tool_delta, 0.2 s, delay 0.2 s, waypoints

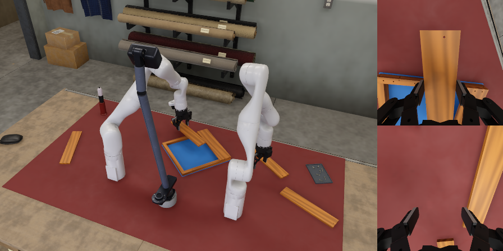R 402 1232 1306, 0 100 1, 80 0 60, 80. L -18 1231 1636, 7 100 5, 81 -9 59, 59. Camera 2074, 1 60 80, 100 -1 0

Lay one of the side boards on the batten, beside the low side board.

R402511499500499500497 L411521503497499514496
